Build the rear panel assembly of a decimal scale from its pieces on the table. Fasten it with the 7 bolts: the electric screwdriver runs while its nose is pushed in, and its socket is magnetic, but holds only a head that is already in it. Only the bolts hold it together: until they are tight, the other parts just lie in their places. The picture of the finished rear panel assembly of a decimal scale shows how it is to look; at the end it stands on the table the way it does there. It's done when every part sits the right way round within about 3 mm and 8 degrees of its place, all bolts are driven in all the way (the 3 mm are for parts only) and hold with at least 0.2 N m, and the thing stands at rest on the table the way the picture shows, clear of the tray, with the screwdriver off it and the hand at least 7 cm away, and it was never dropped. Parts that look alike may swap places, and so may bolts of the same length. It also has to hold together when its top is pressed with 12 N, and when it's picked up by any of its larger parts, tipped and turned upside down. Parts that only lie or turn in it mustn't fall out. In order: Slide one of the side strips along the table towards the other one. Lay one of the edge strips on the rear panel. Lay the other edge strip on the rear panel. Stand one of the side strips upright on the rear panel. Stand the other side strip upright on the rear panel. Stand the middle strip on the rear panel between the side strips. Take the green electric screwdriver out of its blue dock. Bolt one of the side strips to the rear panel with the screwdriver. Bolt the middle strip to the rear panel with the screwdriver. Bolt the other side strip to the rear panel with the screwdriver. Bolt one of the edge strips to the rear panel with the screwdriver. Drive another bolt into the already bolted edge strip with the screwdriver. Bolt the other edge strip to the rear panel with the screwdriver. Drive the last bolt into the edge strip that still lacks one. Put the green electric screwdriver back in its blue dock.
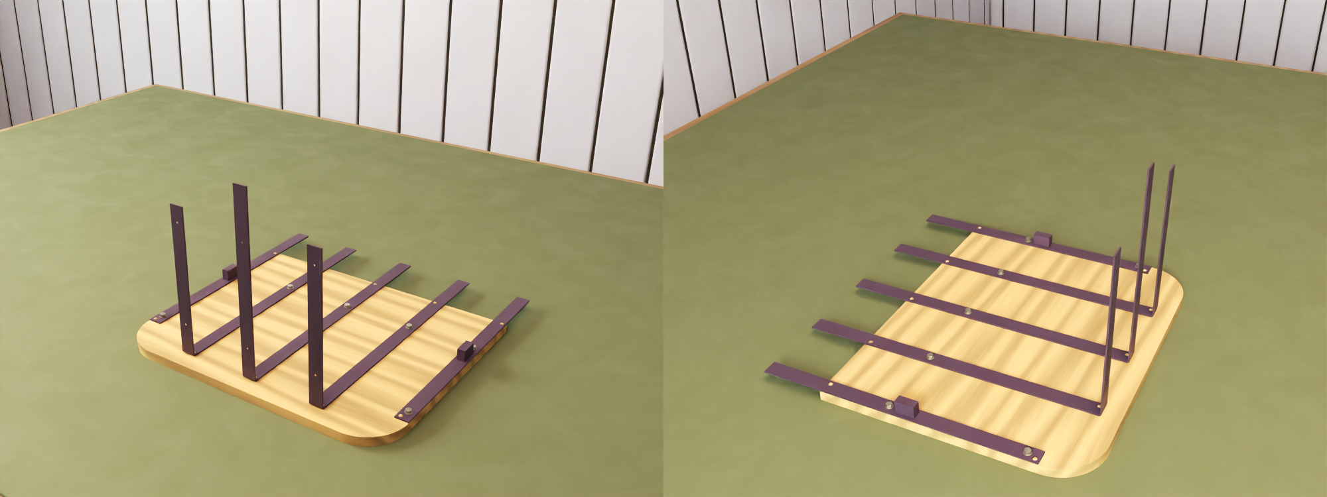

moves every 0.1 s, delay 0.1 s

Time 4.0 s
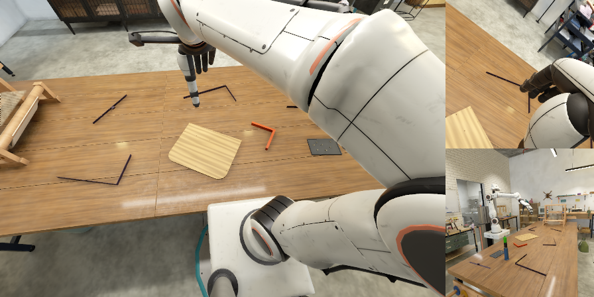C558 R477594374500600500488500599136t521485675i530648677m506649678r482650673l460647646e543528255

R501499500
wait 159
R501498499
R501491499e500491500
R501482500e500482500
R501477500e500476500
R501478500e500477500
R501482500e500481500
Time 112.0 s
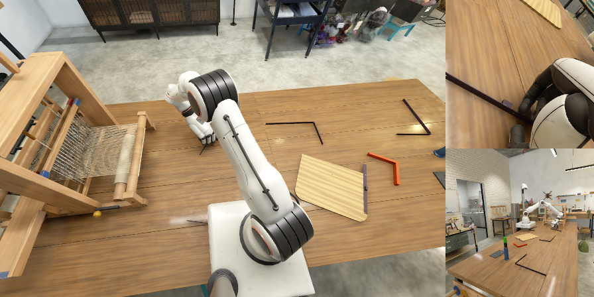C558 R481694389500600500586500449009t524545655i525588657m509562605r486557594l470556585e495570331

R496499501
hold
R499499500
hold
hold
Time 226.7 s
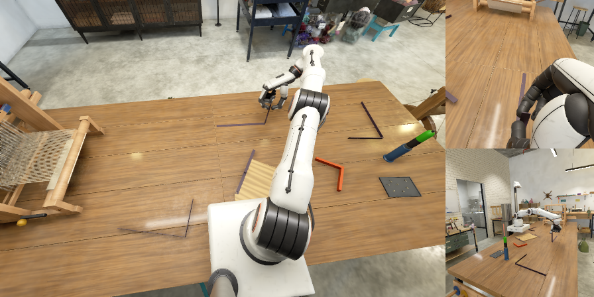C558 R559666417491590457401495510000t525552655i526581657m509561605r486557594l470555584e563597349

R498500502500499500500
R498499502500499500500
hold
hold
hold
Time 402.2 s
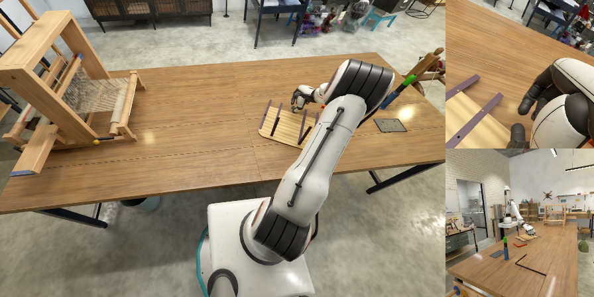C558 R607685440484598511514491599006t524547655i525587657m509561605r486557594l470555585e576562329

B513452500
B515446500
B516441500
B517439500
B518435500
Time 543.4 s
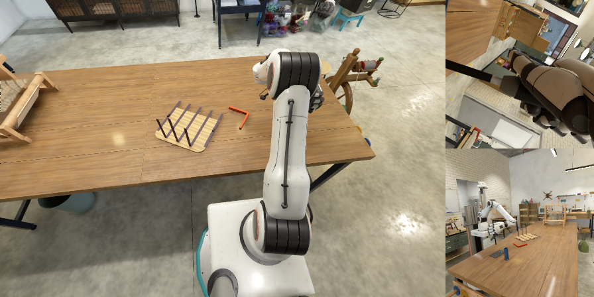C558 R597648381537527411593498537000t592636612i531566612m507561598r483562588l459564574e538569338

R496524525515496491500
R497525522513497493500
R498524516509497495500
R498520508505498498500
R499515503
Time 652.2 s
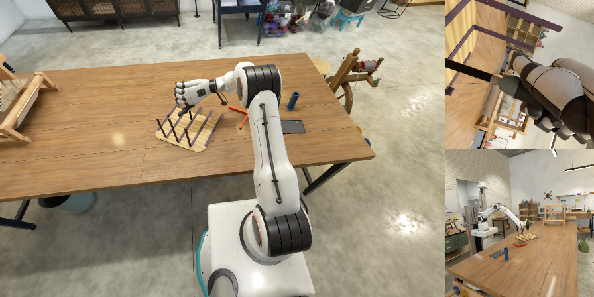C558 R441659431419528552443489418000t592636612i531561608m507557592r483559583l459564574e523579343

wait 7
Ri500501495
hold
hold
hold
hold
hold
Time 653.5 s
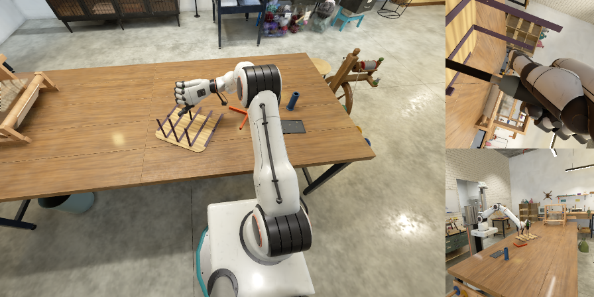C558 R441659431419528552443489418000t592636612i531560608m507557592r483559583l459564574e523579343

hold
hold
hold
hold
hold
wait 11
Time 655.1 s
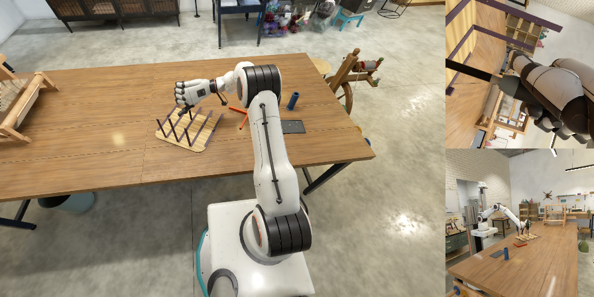C558 R441659431419528552443489418000t592636612i531560608m507557592r483559583l459564574e523579343

R501499500
R500500502
R500501502
R501502500
R501502499
R501502499
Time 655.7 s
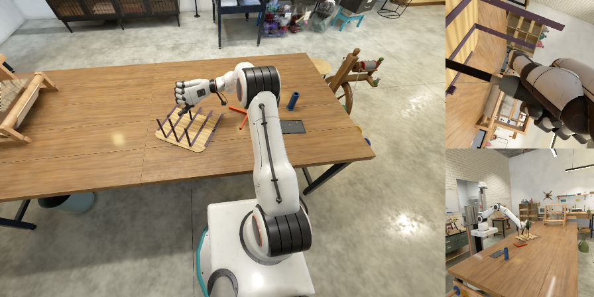C558 R441660432419528552443489418000t592636612i531560608m507557592r483559583l459564574e523581344

hold
hold
hold
hold
hold
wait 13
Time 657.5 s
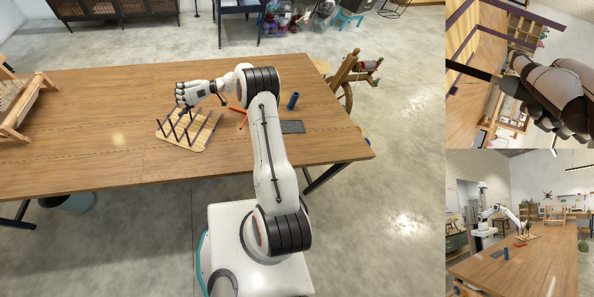C558 R441661432420529552443489418000t592636612i531560608m507557592r483559582l459564574e523581344

hold
hold
hold
hold
hold
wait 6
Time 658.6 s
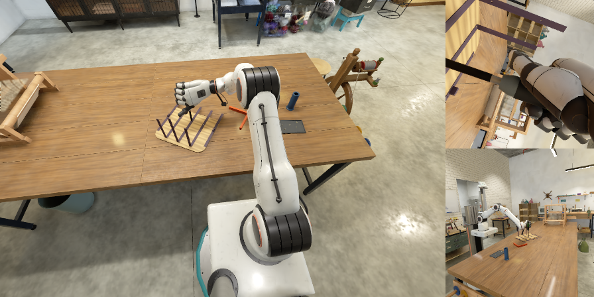C558 R441661432420528552443489418000t592636612i531560607m507557592r483559583l459564574e523581344

hold
hold
hold
hold
hold
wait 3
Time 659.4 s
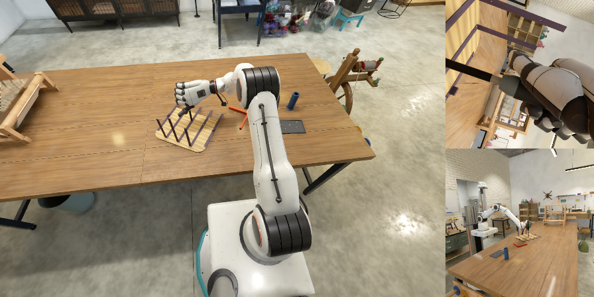C558 R441661432420528552443489418000t592636612i531560607m507557592r483559583l459564574e523581344

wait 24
R501500499
R501502499
R501503499
R500502500
R499503500m500501496
R499505500500501500500
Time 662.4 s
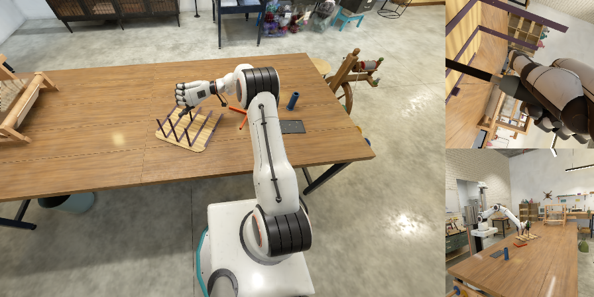C558 R441662432420529552443489418000t592636612i531560607m507557592r483559583l459564574e523582345

R500504500
R501503499i501501495
hold
R501503499r499501498
hold
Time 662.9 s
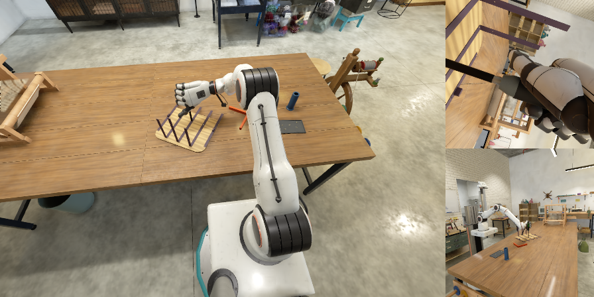C558 R441663433420530552443489419000t592636612i531560607m507556591r483559582l459564574e523582345

Ri500501495
R501502500r500501498
hold
R501503499
hold
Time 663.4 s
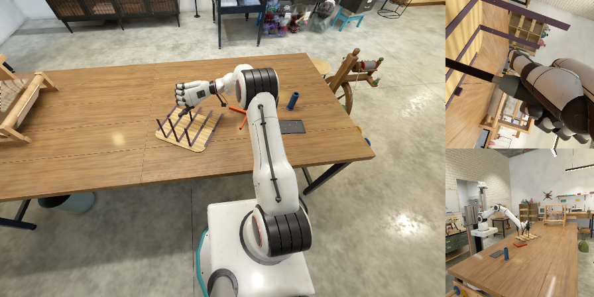C558 R441663433420530552442489419000t591637612i531560607m507556591r483559582l459564574e523582345

hold
R500502499501501501500
hold
hold
R501503499i500501495
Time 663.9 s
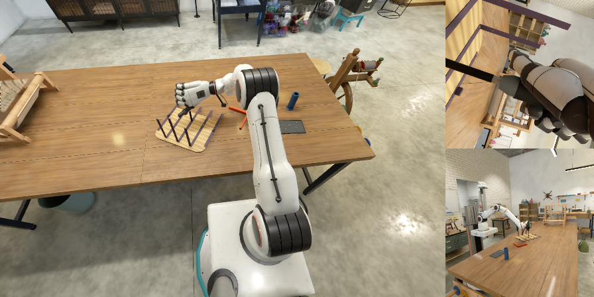C558 R441663433421531553442489420000t591636612i531560607m507556591r483559582l459564574e523582345

hold
hold
hold
hold
hold
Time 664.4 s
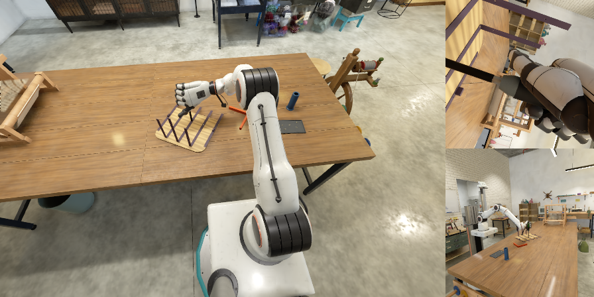C558 R441663433421531553442489420000t591636612i531560607m507556591r483559582l459564574e523582345

R501503498
R501503498502501502500
hold
R500502499
R500502499501500501500m500501496
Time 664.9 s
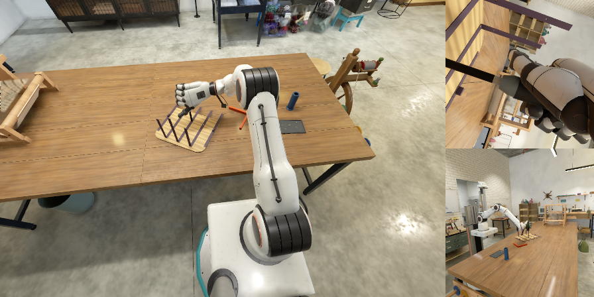C558 R441664433421530554441489420000t591636612i531560607m507556591r483559582l459564574e523582344

R500503499
hold
R501503499r500501498
hold
Rm500501497
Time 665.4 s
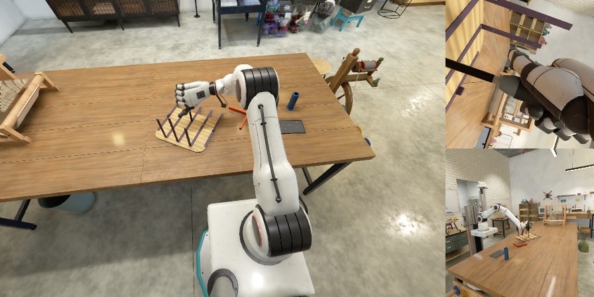C558 R441664433421530554441489420000t591636612i531560607m507556589r483559582l459564574e523582345

hold
Rm500501497
R501499499500500500500m500501497
Rm500501497
hold
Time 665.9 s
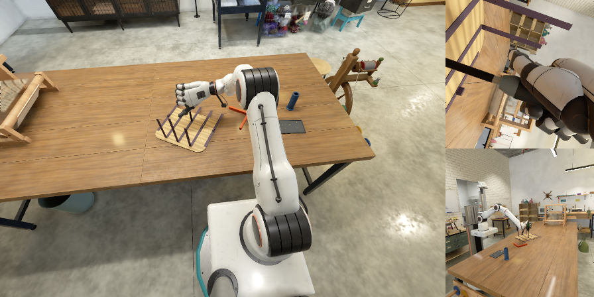C558 R441663433421531553441489420000t592636612i531560607m507555587r483559582l459564574e523582344

Rm500501497
R501500499
hold
Rm500501497
hold
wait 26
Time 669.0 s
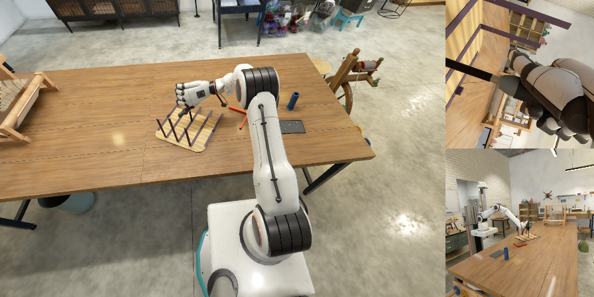C558 R441663433421531553441489420000t592636612i531559607m507555584r483558581l459564574e523581344

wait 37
Rm500501497
hold
hold
Ri501501495
hold
hold
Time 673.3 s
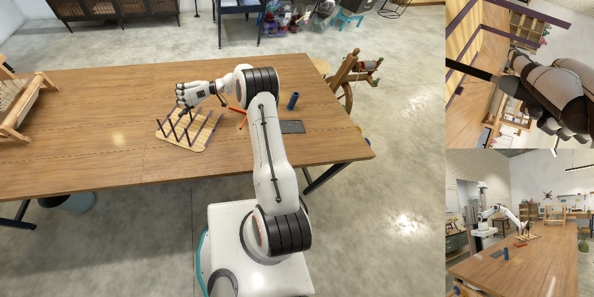C558 R441663433421531553441489420000t592636612i531559607m507555584r483558581l459564574e523582344

hold
R503499498501500502500
R507496496502500504500
R512494494504500508500i500501495
R517492492505500512500
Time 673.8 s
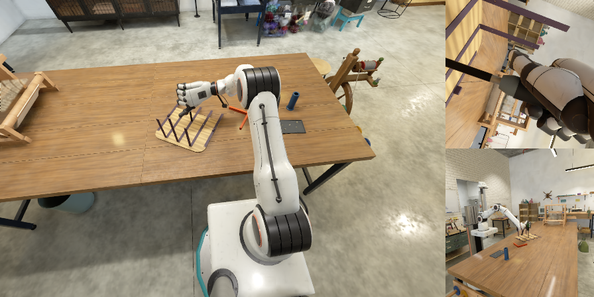C558 R443662432420524554442488419000t592636612i531559606m507555584r483558581l459564574e524581344

R520493491505500514500
R521494491506500515500
R520495491506500514500
R518497493504500512500
R512495495503499509500
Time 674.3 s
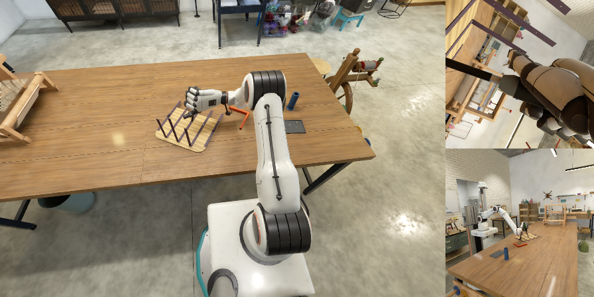C558 R454658428418497557445483418000t592636612i531559606m508555584r483558581l459564574e530587347

R505491498
R502485499i500501495
R502481499499500499500
R512484500498502498500
R529489501497505497500
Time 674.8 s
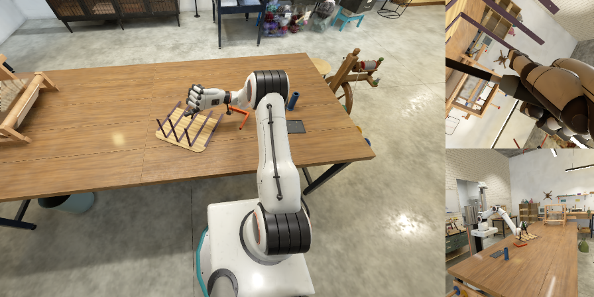C558 R457652427418494557445482419000t592636612i531559606m508555583r483558581l459564574e531583346

R543493501497507496500
R551495502497508496500
R552497503497509496500
R551498502497509495500
R552499502496510495500
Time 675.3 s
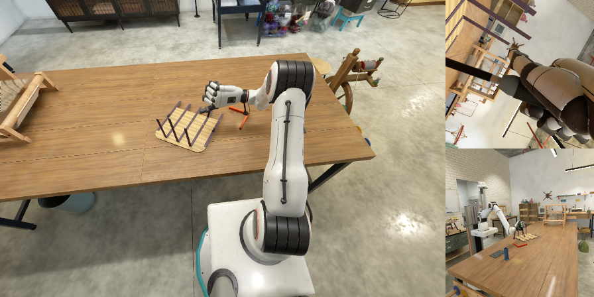C558 R483650429428502569432482429000t592636612i531559606m508555583r483558581l459564574e544573340

R552500503496510495500
R552501504496509495500
R552501503496509495500
R552500503497510495500
R552500503497510495500
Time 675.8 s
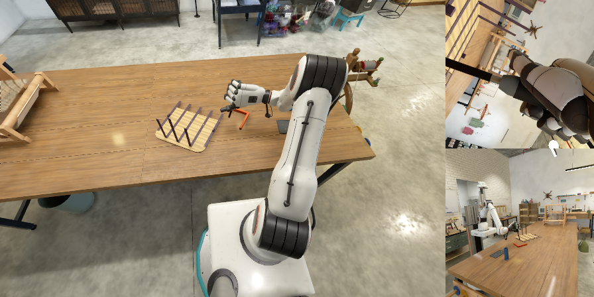C558 R512651432442512580419484444000t592636612i531559606m508555583r483558581l459564574e556568333

R553499504496510495500
R552499505496510495500
R552499505496510495500
R551500503496510495500
R549501502497509496500
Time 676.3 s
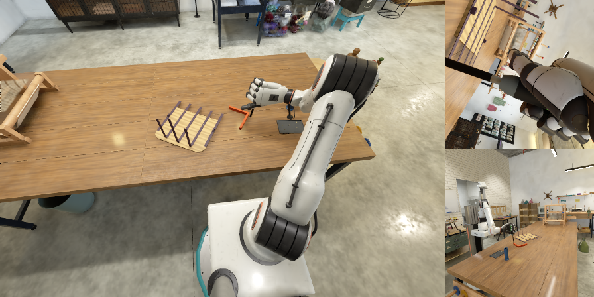C558 R541652434458521588409488460000t592636612i531559606m508555583r483558581l459564574e565565327

R549501503497510496500
R550501503496510495500
R549500503496510495500
R550501503496510495500
R552501503497510495500
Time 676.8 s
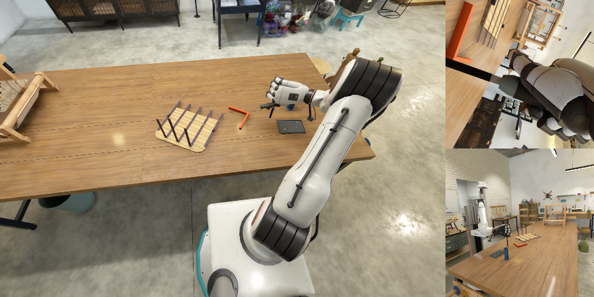C558 R570654436475529593403493476000t592636612i531559606m508555583r483558581l459564574e573565322

R550500502497509496500
R551500503496510495500
R550501503496510495500
R547502503497509496500
R540506502498508496500
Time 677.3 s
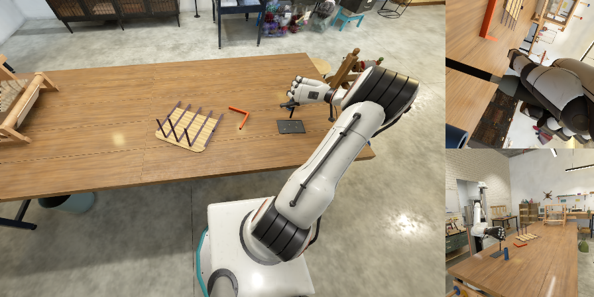C558 R598656438492535593400499492000t592636612i531559606m508555583r483558581l459564574e581569320

R526511501498506497500
R513514500
R505513500499502499500
R500509500
hold
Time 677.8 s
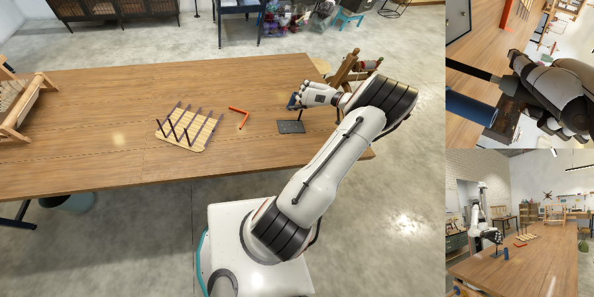C558 R607663439498536593400502497000t592636612i531559606m508555583r483558581l459564574e584573321

hold
hold
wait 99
R499499498
R498500498
R497500498
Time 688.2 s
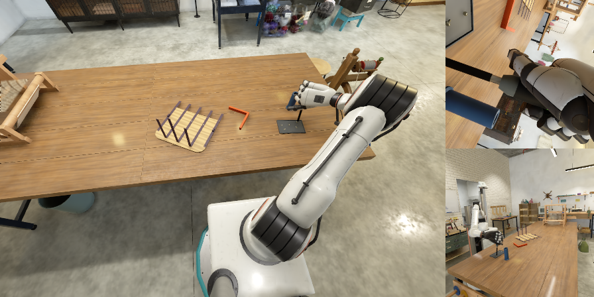C558 R607664439499536593400502498000t592636612i531559606m508555583r483558581l459564574e584573321

R496500497
R497501497
R498502498
R500502499
R500502499
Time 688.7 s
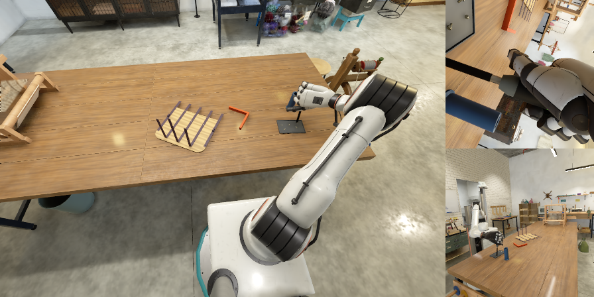C558 R606665439499536593400502498000t592636612i531559606m508555583r483558581l459564574e584573321

R499501498499499500500
R497501497500497500500
R496501495500493500500r500501498
R495500494500488500500m500501498
R494500492501485501500
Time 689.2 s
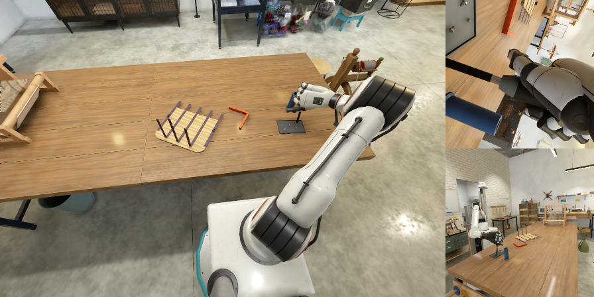C558 R604666437492537592400502490000t592636612i531559606m508555583r483558581l459564574e586576322

R493500490501483501500
R494501488500481500500
R494501488500480500500m500501498
R495501488501481501500
R495501488501482501500
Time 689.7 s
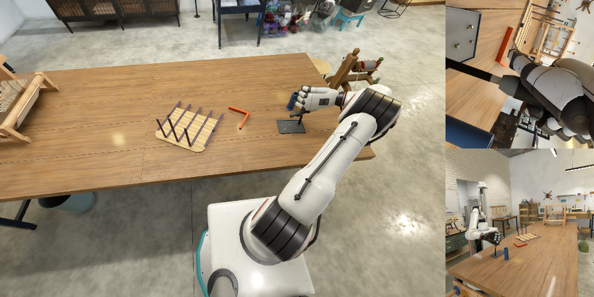C558 R600666431462538585409502459000t592636612i531559606m508555583r483558581l459564574e591590326

R498501490500486501500
R501501494500492501500
R503500496501496501500
R504500498
R502498499
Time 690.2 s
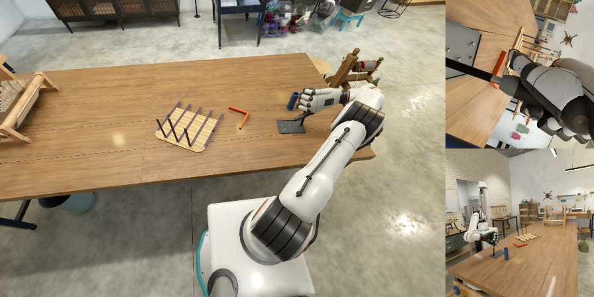C558 R600665427448537577417501444000t592636612i531559606m508555583r483558581l459564574e593600328

R499496498501499500500
R494496497501497498500
R489498496500494494500
R483502496499491490500
R478506495498489488500
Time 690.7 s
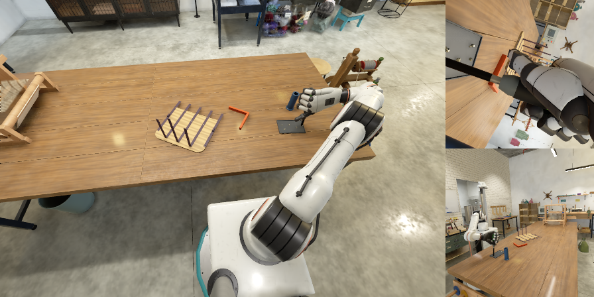C558 R597666426445540574421506439000t592636612i531559606m508555583r483558581l459564574e590597329

R476508495496488486500
R476509495495487485500
R478509495495487486500
R479511494494488486500
R480512494493489485500
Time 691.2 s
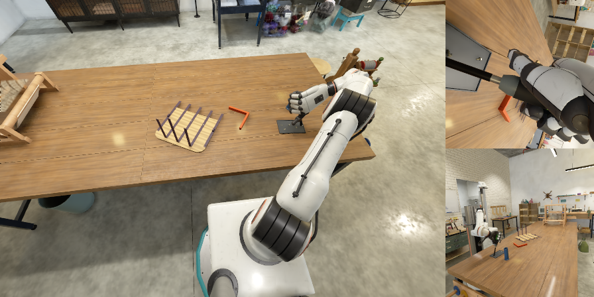C558 R585672423443558558440519422000t592636612i531559606m508555583r483558581l459564574e581590334

R481513493493489485500
R483514493492489486500
R484516493491489486500
R485517494491490486500
R487517493491490485500
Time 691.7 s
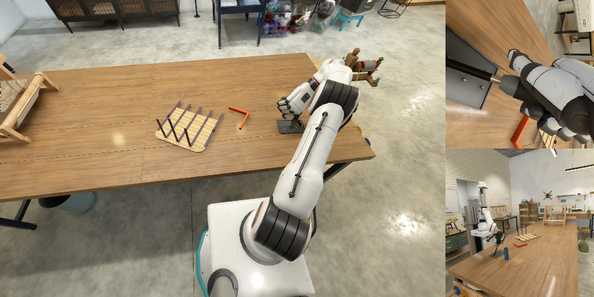C558 R576682419451578538463520409000t592636612i531559606m508555583r483558581l459564574e570589340

R489517493490491485500
R489518493490492485500
R490519493489492486500
R491519493489492486500
R493519494489493485500
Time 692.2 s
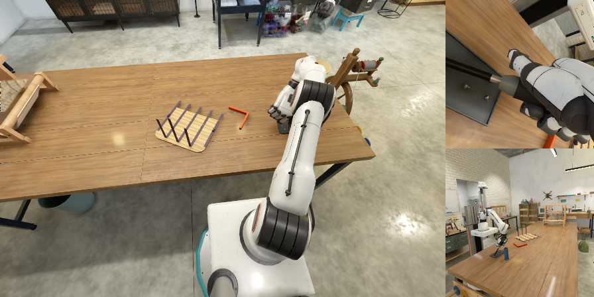C558 R572694415468594515483510402000t592636612i531559606m508555583r483558581l459564574e560596346

R494518493488494485500
R496517494489495487500
R498513495492497490500
R499508496495498493500
R499503498
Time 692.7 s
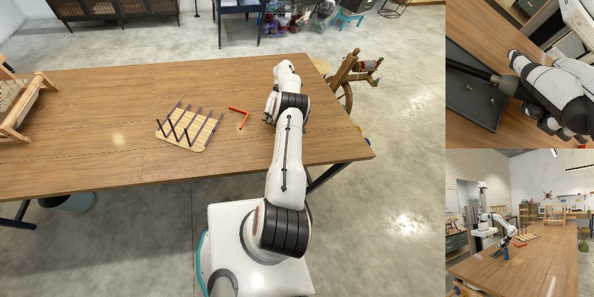C558 R571703411489599495493494400000t592636612i531559606m508555583r483558581l459564574e553610351

hold
hold
hold
hold
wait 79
R501500499
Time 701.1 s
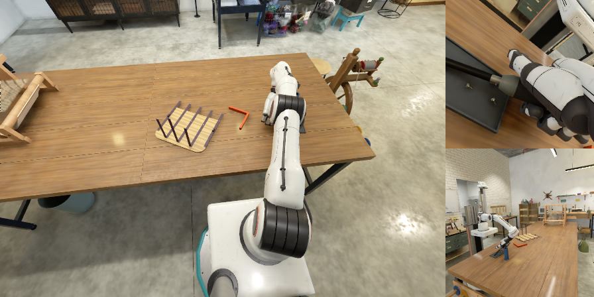C558 R571703411490599494493494400000t592636612i531559606m508555583r483558580l459564574e553611352

R502501499
R503500499
R503499499
R504499499
R504499499
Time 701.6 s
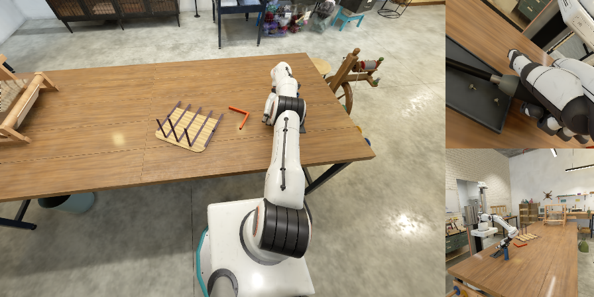C558 R573704411491599494493494400000t592636612i531558606m508555583r483558580l459564574e554612352

R503500499
R503500499
hold
Ri501501495
R499498498
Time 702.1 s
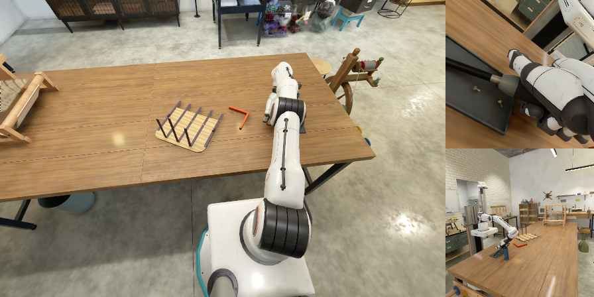C558 R574704411491599494493494400000t592636612i531558605m508555583r483558580l459564574e554614352

R498497498
R496497498m500501498
R495496498
R494496499
R495496499i500501495r500501498
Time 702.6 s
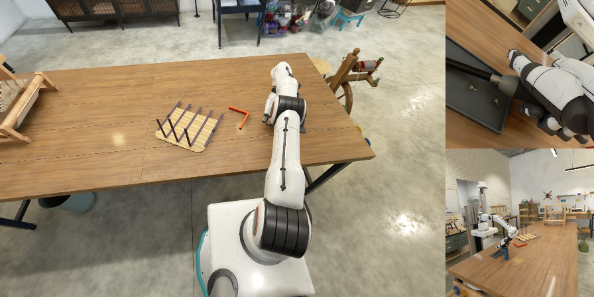C558 R572704411491599494493494400000t592636612i531558605m508555583r483558580l459564574e553611352

hold
hold
R499498499m500501498
hold
hold
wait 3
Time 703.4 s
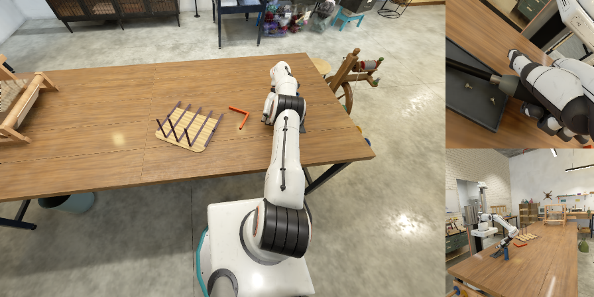C558 R571703411490599494493494400000t592636612i531558605m508555582r483558580l459564574e553611352

hold
hold
hold
hold
hold
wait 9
